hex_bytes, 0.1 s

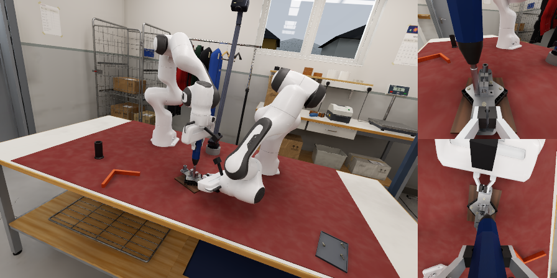R -6 362 871, 1 100 0, -55 1 -84, 34. L 58 502 842, -71 20 68, 69 0 72, 3. Camera 576, 5 35 94, 99 -13 0

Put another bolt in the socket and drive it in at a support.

7FE8017A4800800800B2A800800800800800800EAF
